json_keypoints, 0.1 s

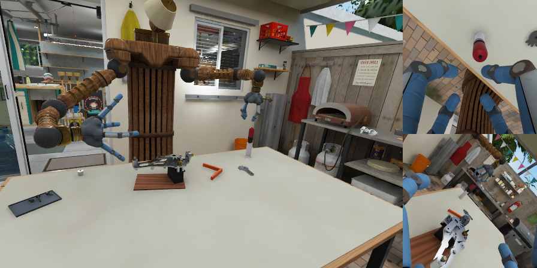R 606 -213 289, -37 93 -1, 93 37 2, 176, tips 0 -98 179, 146 0 157, 0 98 179, -146 0 158. L 386 612 294, -14 0 -99, 99 8 -14, 61, tips 0 40 179, 41 0 179, 0 -40 179, -41 0 179. Base. Camera 1549 -221 540, -89 36 -27, 36 93 7
{"right": {"points": [650.9, -324.8, 289.9, 515.5, -249.6, 287.3, 697.4, -177.1, 290.5], "thumb": [0.0, -97.8, 179.1], "index": [146.2, 0.1, 157.5], "middle": [0.0, 97.8, 179.1], "ring": [-145.7, 0.0, 157.9]}, "left": {"points": [402.7, 612.4, 413.0, 425.9, 615.1, 288.5, 346.1, 608.8, 299.8], "thumb": [0.0, 40.3, 179.0], "index": [40.5, -0.1, 178.8], "middle": [-0.2, -40.2, 178.8], "ring": [-40.7, 0.2, 179.1]}, "base": [0.0, 0.0, 0.000]}

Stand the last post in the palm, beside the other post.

{"right": {"points": [627.5, -358.5, 285.0, 500.3, -284.2, 254.4, 666.1, -213.3, 276.9], "thumb": [0.0, -92.5, 179.1], "index": [145.6, 0.1, 157.8], "middle": [0.0, 86.8, 179.1], "ring": [-145.8, 0.0, 157.8]}, "left": {"points": [402.5, 612.0, 413.2, 425.6, 614.8, 288.8, 346.1, 608.6, 299.9], "thumb": [0.0, 40.2, 179.0], "index": [41.1, 0.1, 178.0], "middle": [-0.7, -40.4, 178.2], "ring": [-40.6, 0.2, 179.1]}, "base": [0.0, -0.1, -0.001]}
